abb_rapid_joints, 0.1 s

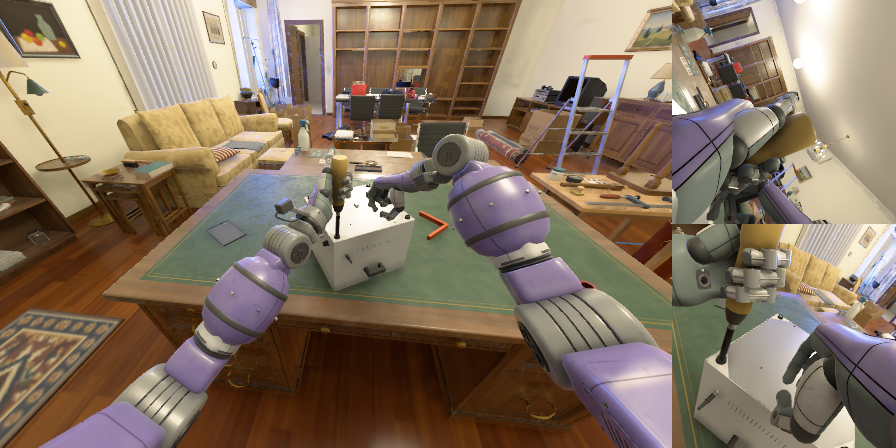R joints 87 15 -29 72 57 -79 -10, 652 -42 248, -1 20 -98, 74 66 13, 2, tips 17 34 106, 18 60 108, 7 43 74, -10 40 66. L joints 57 15 -26 96 35 -7 94, 638 6 366, 31 -88 36, -94 -35 -5, 0, tips 66 -95 79, 21 -32 77, 5 -27 63, -11 -27 54. Torso joints 419. Base. Head 6 36. Camera 178 10 556, 81 9 -58, 11 -99 0
T_ROB_R: MoveAbsJ [87.4,14.5,-29.1,72.3,56.7,-79.5,-9.9], vmax, fine, tool0;
T_ROB_R: g_MoveTo 2.1;
T_ROB_R: Set_thumb [17.4,34.3,106.3];
T_ROB_R: Set_index [18.1,59.6,107.7];
T_ROB_R: Set_middle [6.5,43.3,73.8];
T_ROB_R: Set_ring [-9.8,40.0,66.1];
T_ROB_L: MoveAbsJ [57.5,15.0,-26.4,96.2,35.3,-7.4,94.1], vmax, fine, tool0;
T_ROB_L: g_MoveTo 0.0;
T_ROB_L: Set_thumb [66.3,-94.9,79.1];
T_ROB_L: Set_index [21.2,-31.6,77.2];
T_ROB_L: Set_middle [4.9,-27.4,62.5];
T_ROB_L: Set_ring [-11.0,-27.1,53.8];
Set_torso [418.8];
Set_base [0.0,0.0,0.0];
Set_head [6.4,35.7];

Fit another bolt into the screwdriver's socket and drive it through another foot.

T_ROB_R: MoveAbsJ [87.5,14.5,-29.1,72.2,56.7,-79.5,-10.0], vmax, fine, tool0;
T_ROB_R: Set_thumb [17.5,34.3,106.3];
T_ROB_R: Set_index [18.0,59.9,107.5];
T_ROB_R: Set_middle [6.5,43.5,73.5];
T_ROB_R: Set_ring [-9.8,39.9,66.2];
T_ROB_L: MoveAbsJ [57.2,14.7,-26.3,95.8,35.3,-6.8,94.1], vmax, fine, tool0;
T_ROB_L: Set_thumb [64.2,-95.4,80.1];
T_ROB_L: Set_index [21.3,-31.5,72.6];
T_ROB_L: Set_middle [4.8,-29.1,61.2];
T_ROB_L: Set_ring [-11.2,-29.2,50.7];
Set_base [0.0,0.1,0.0];
